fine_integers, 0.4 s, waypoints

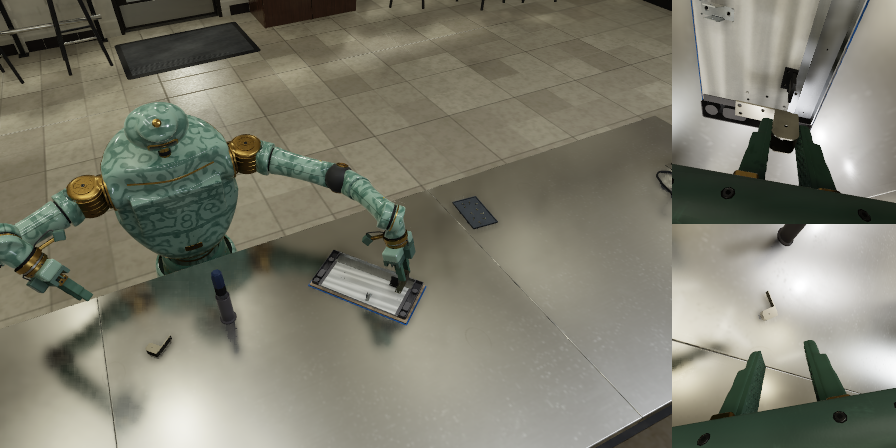R 510 -291 254, 25 49 -84, 72 48 50, 40. L 661 534 81, 20 16 -97, -61 79 0, 24. Base. Camera 1469 -30 1192, -67 29 -68, 42 91 -2
50963,-29072,25360,13163,26964,8975,4032,66122,53355,8079,-9280,27402,1237,2405,0,0,0

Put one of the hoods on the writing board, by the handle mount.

50956,-29075,25350,13164,26964,8976,4032,66239,53396,7601,-9271,27407,1228,2019,1,0,0
